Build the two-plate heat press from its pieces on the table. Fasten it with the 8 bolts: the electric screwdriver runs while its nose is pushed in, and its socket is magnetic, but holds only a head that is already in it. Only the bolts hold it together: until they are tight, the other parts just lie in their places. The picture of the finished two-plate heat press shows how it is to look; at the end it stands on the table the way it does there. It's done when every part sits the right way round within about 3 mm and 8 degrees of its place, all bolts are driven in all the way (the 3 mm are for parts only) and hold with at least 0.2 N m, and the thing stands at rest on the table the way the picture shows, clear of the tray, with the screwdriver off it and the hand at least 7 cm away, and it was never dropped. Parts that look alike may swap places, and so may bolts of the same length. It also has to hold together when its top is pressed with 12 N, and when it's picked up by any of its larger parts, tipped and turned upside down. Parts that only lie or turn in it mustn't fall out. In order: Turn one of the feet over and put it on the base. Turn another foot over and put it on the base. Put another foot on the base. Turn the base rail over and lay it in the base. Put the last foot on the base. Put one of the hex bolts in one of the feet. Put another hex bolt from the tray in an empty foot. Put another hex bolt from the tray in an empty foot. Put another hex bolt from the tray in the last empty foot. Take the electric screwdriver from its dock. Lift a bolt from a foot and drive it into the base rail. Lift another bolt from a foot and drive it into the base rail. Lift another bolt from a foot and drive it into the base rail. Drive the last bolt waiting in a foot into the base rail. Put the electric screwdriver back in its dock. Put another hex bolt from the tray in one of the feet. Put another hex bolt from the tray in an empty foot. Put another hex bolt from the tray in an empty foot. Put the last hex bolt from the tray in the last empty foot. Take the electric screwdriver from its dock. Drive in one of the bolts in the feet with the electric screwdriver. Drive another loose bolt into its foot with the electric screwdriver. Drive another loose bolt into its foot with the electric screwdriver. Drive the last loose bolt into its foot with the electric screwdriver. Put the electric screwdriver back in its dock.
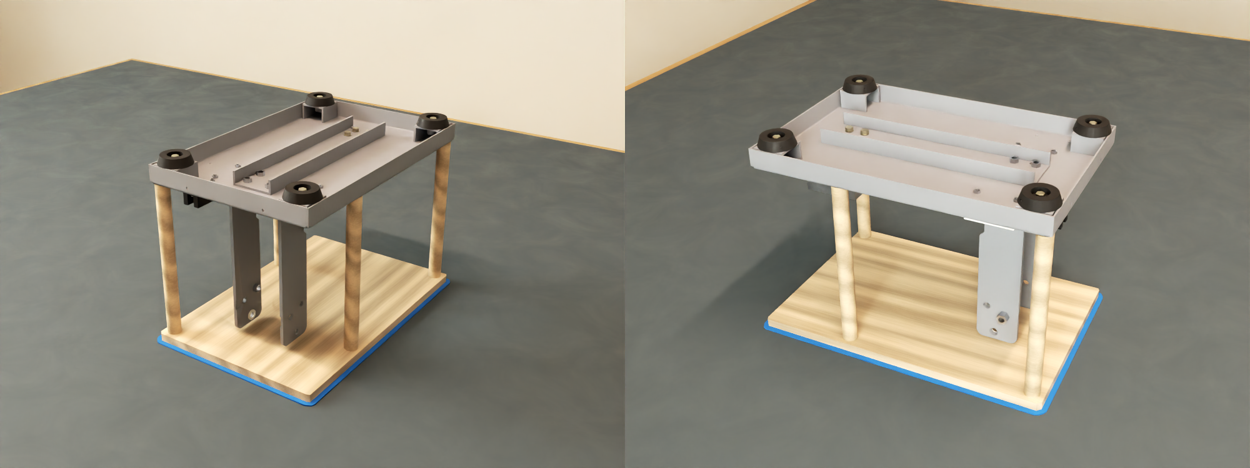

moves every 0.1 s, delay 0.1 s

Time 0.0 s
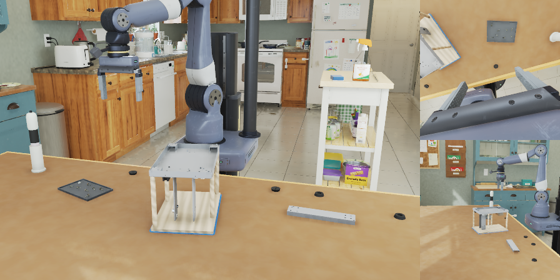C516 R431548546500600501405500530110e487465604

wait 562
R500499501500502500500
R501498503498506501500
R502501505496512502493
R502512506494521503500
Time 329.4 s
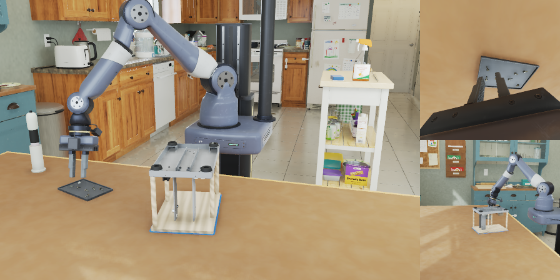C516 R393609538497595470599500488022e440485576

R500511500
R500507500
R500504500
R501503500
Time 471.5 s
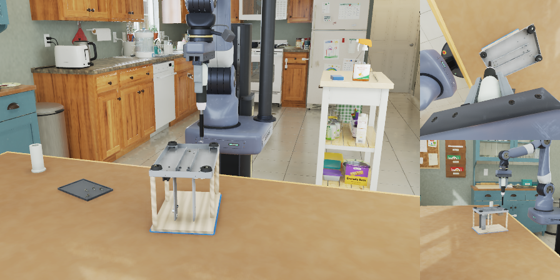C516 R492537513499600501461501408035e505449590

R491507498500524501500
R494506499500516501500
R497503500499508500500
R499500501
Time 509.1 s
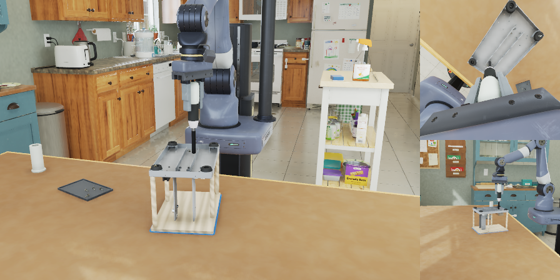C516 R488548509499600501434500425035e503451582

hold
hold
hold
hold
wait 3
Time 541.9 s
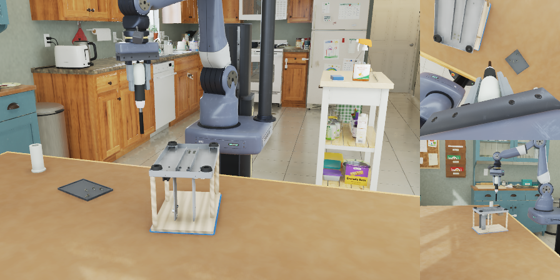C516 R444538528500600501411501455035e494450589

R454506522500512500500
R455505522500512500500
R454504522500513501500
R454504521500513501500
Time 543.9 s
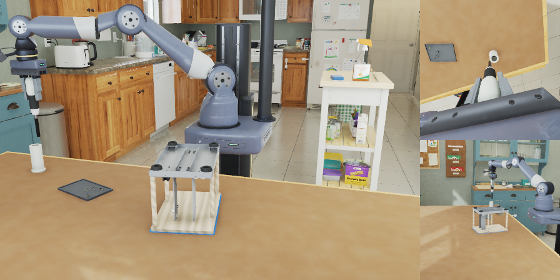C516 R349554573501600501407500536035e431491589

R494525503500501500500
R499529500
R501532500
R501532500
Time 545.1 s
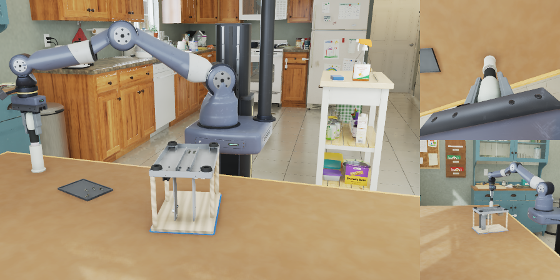C516 R347582573501600501407501537035e426501589

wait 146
R501501500500500500519
hold
hold
hold
hold
hold
hold
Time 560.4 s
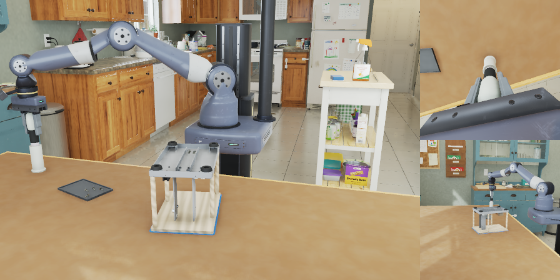C516 R347583573501600501407501537046e426501589

hold
R501497501
R501488501
R501476500
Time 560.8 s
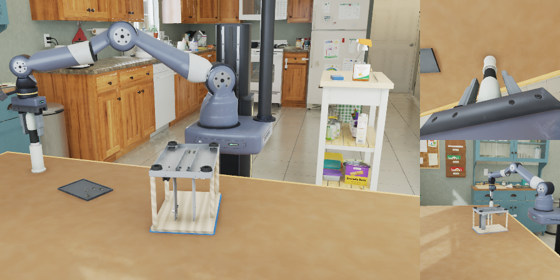C516 R347581574501600501407501537054e426500589

R502463501
R502453501
R501448501500497501500
R503450499500493500496
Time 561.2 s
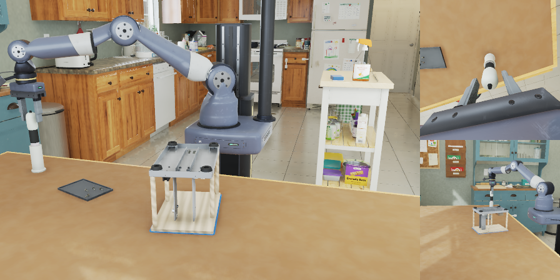C516 R347565574501600501407500537054e429494590

R515465490500490500500
R530485480500489500493
R539502474500488500500
R541513472500486500496
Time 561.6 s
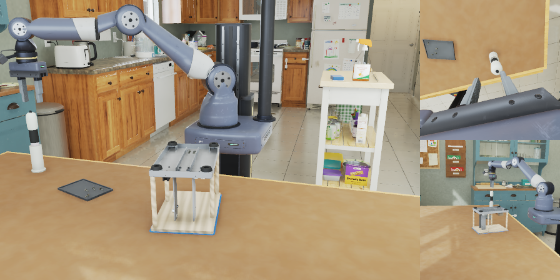C516 R355554568500600501403500522046e438482587

R541519471500486500500
R539520473500486500496
R538521474499485500500
R538522473499485499496
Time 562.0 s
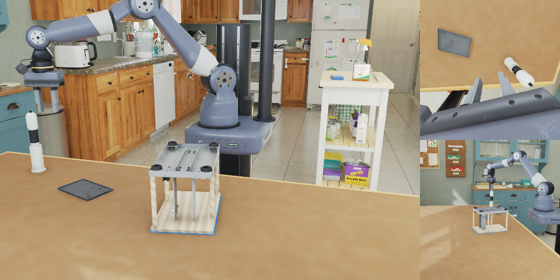C516 R372562556500600501400500500038e448473582

R538521473500485499500
R537522474500485500497
R536525475499485500500
R536528475499485500496
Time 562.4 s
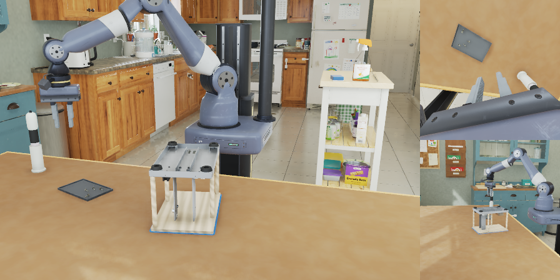C516 R388572544500600501402500478031e454471577

R535531476500485500500
R531534479500486500500
R527540483500486499500
R520542487499488499500
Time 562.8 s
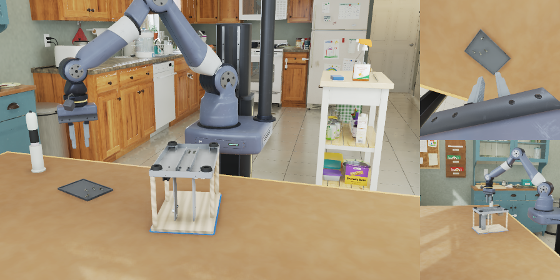C516 R402587534500600501410500457027e455474569

R513541492499490500500
R506536497500492500500
R503529499500494500500
R501522500499496500500
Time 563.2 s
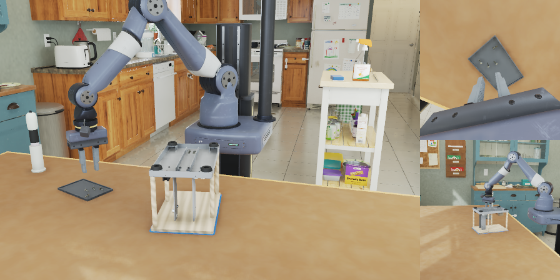C516 R407605531501600501417501444027e450481563

R501513501
R500506501
hold
hold
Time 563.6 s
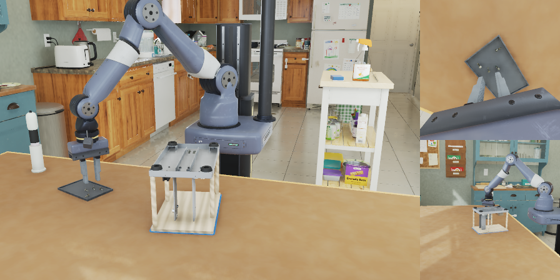C516 R407609531501600500418501442027e448484562

hold
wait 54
R501500501500500500485
R501505501500501500500
R501511500501502501500
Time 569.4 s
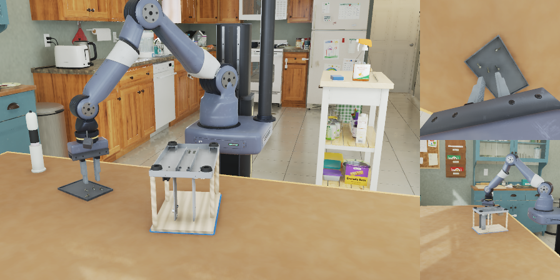C516 R407610531501600500418501443013e448484562

R501512500
R501509500500501500500
R500505501
R500503501
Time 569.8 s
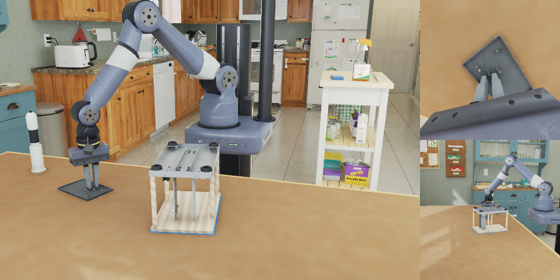C516 R407614531500600501417501444012e447487560

R500502501
R500502500
hold
R501501500500500500489
hold
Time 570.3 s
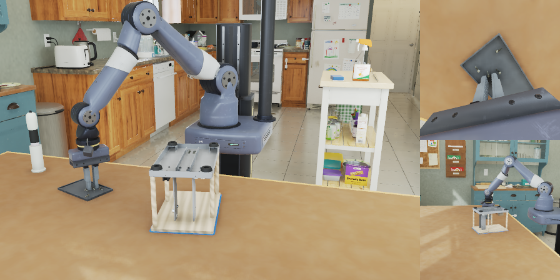C516 R407615531500600501417500444010e447487560

R501501501
hold
hold
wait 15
R502496501
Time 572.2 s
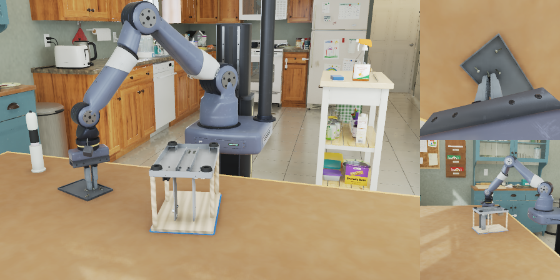C516 R407615531500600500417500444006e447487560

R502486501
R508475499502499502500
R520470496506496505500
R529470494510492508500
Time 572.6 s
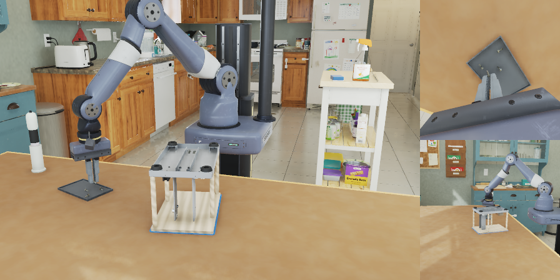C516 R411606530497600505418500442006e453480561

R534469492514490510500
R535469491515489512500
R536469491516488514500
R535470492516488515500
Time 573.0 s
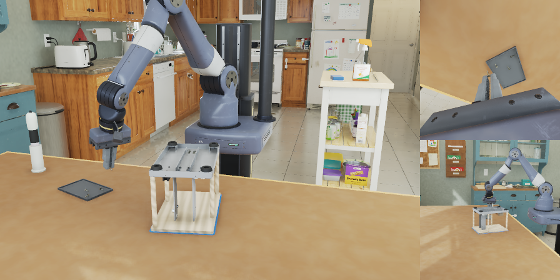C516 R426593526477594523429500429006e471471556

R534470491515487516500
R534469489514487518500
R534471486513487518500
R535473482513487519500
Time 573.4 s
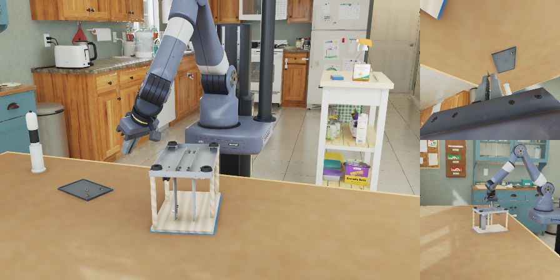C516 R441580521448578534444499417006e489468551

R533474479512487520500
R534475476511487520500
R535478474510488519500
R534483471508489518500
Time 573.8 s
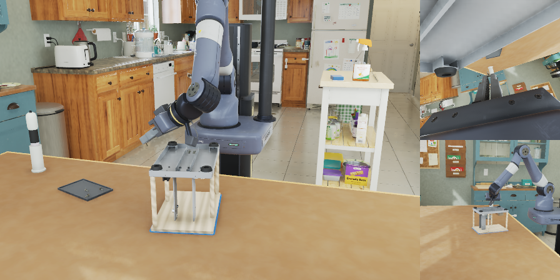C516 R456569511422553532461499408006e504471544

R534486468507489518500
R534489466505491515500
R532492465503494509500
R531496463502497505500
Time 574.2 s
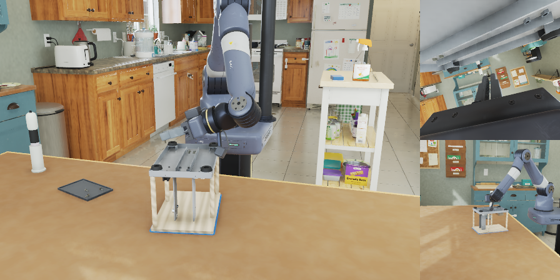C516 R471563496409532524474500403006e517480536

R531499462
R531500462
R531500462
R529502465
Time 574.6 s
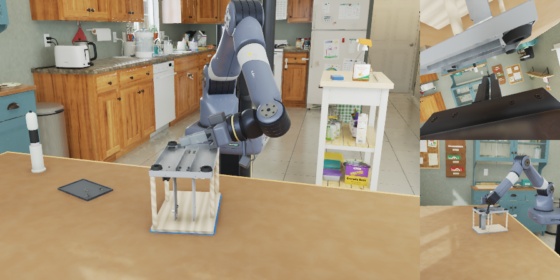C516 R485563479408530524474500403006e524492529

R525503469
R518504477
R512506484
R508507491
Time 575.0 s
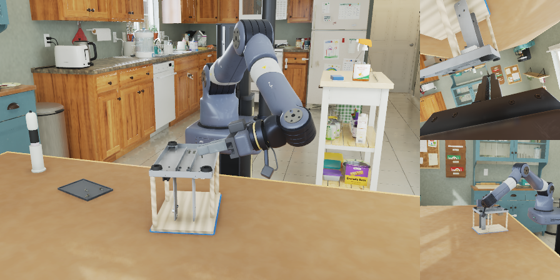C516 R494566467408531524474500403006e529503524

R504505496
R501501499
hold
R499499501
hold
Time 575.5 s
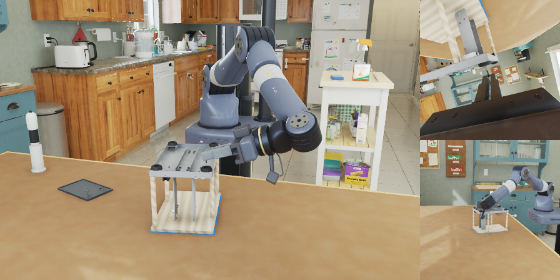C516 R495567466408531524475500403006e530506523

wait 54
R500501501
R499505502
R499508503
R499507502
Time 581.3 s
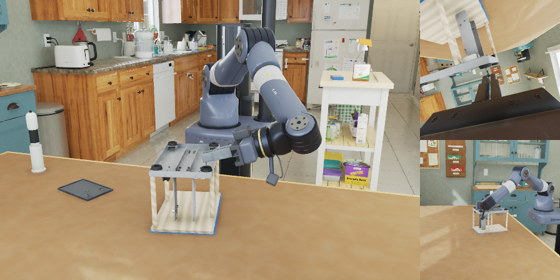C516 R495569467408530524475500403006e530507523

R500505501
R500503501
R500502501
hold
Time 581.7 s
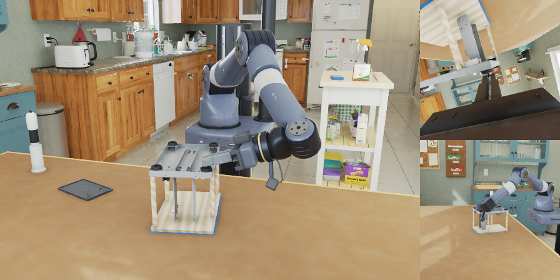C516 R495571467408531524475500403006e530508522

hold
R499499502
hold
hold
R499500501
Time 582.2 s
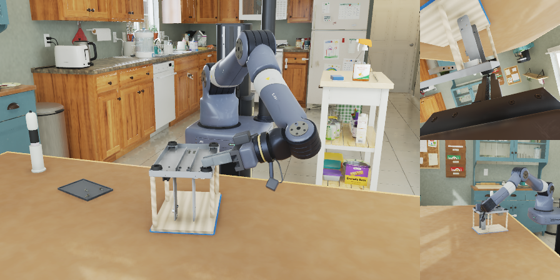C516 R495571467408531524475500403006e530508522

R499501501
hold
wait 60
R500500501
R500501501500500500515
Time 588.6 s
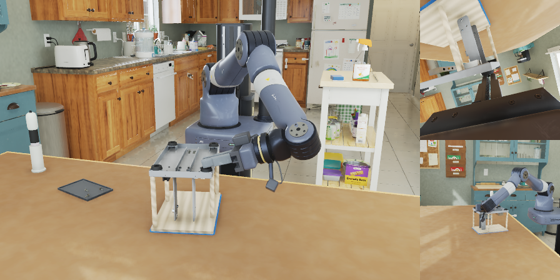C516 R495571467408531524475500403006e530509522

R499500501500500500506
hold
hold
hold
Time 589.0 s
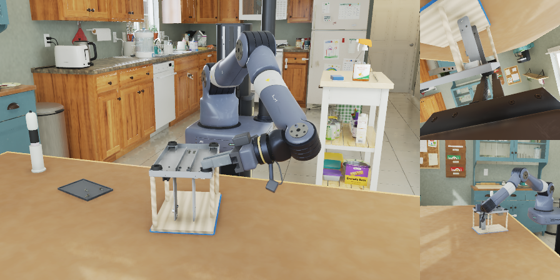C516 R495572467408530524475500403012e530509522

R498493502499500499500
R495483502
R481482505499501496500
R464489509498503493500
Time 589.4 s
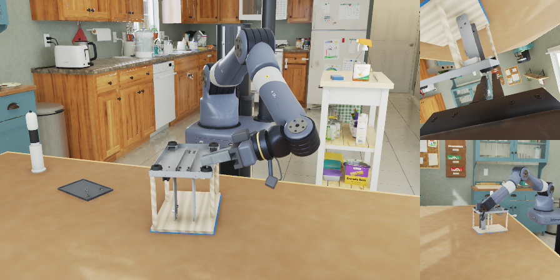C516 R492567467409533524474500403012e527503524

R453496512497504491500
R453500512497503491505
R453501513497503490500
R451502513497504489500
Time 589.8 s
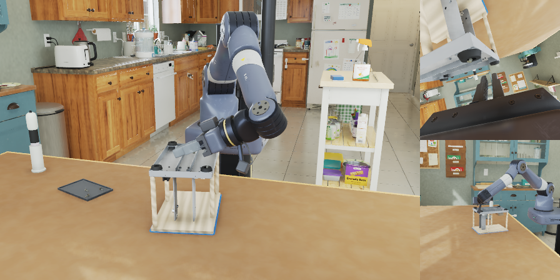C516 R474566471414544527470500405017e514492527

R452504516496504489500
R455507519495504488500
R457510523495504488500
R459513525495505488504
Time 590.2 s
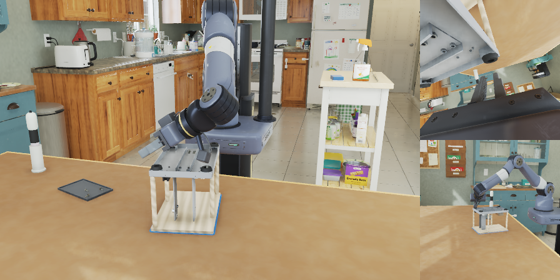C516 R454569478425560529464500407017e500485532

R463516528495505488500
R467519531495504488500
R470521533495504489500
R472522534494504489504
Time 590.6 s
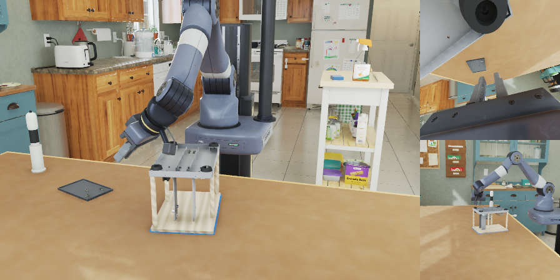C516 R438577491439574529458500409021e489479538

R474524536494505488500
R476524538494505489500
R478525538494504490500
R479525536495503490500
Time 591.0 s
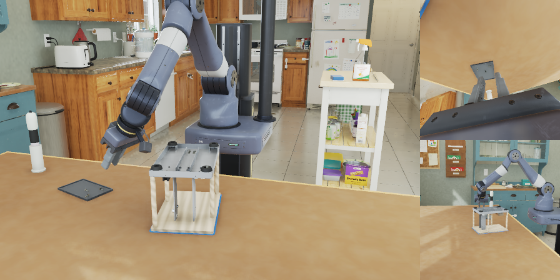C516 R427588506454585525452500412025e477477545

R478527537495504490500
R479526535495504491505
R481525532495503492500
R484523527495502494500
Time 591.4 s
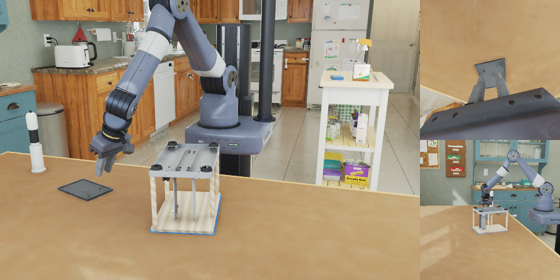C516 R418600521468593521447501415029e465478551

R489519520497502496497
R492515513
R496510507499500499500
R498505504
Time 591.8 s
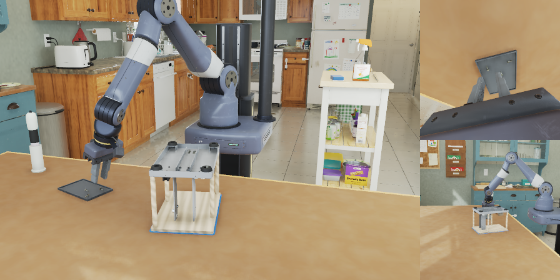C516 R413608529474595518445501416027e459481553

R500501502
hold
hold
hold
R500500500
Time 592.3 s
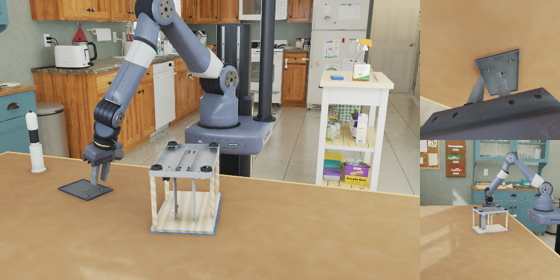C516 R413609529474595517446500416027e459482553

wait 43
R500501501500501500485
R499507501
R498512501500502500500
R499511501
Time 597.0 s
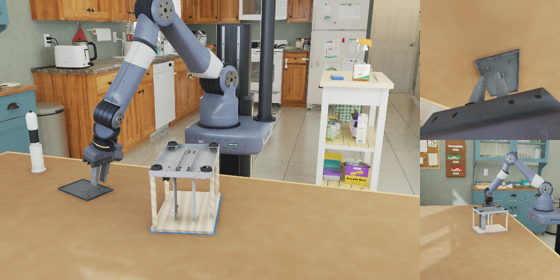C516 R412612529475595518444500417012e457484552

R500506501
R501503501
R501503501
R501502501
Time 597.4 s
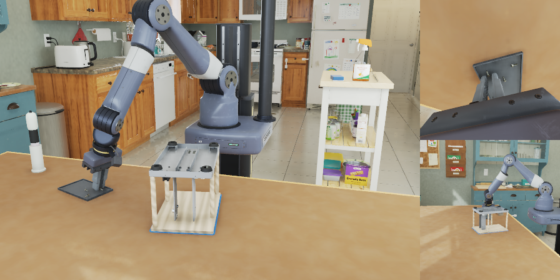C516 R412614529475595518444500417012e457486551

R500502501
R500501501500500500488
hold
hold
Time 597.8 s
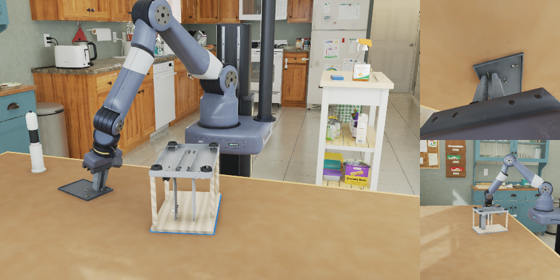C516 R412614529474595518444500417007e457486551

hold
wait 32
R501500501
R501490502501500501500
R501477502502499502500
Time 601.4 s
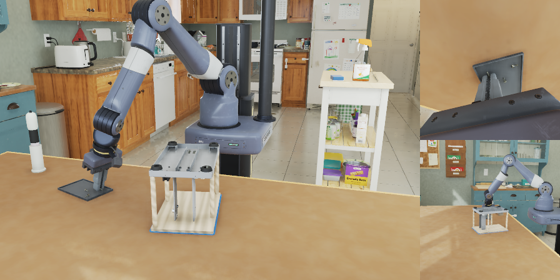C516 R412614529474595518444501417006e457485551

R502463502503498505500
R504455502505496508500
R515454504507495510500
R526457506508494512500
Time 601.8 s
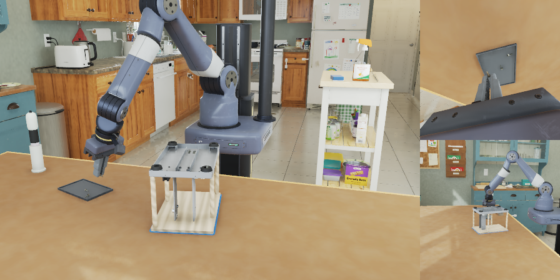C516 R414598530465591522447500415006e467473556

R534461508507494513500
R537465509507494513500
R540467508508493514500
R540470507507494514500
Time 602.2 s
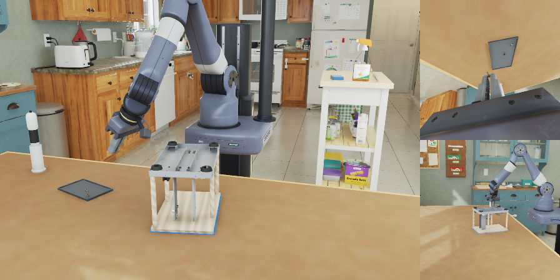C516 R429581533446580527456500410006e485463560

R540472507507494515500
R542472506507493516500
R543473503506493516500
R544474501506493516500
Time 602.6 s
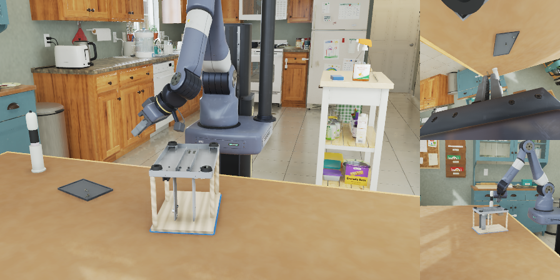C516 R447569535426562527466500406006e500459562

R545477498506493516500
R546480494505493516500
R546483490505494516500
R546486486504494515500
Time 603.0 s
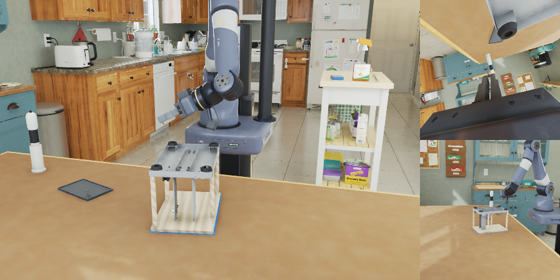C516 R469558533409537521478499403006e515460559

R546491480503494515500
R545495476503494515500
R544501474503494514500
R541507475502495513500
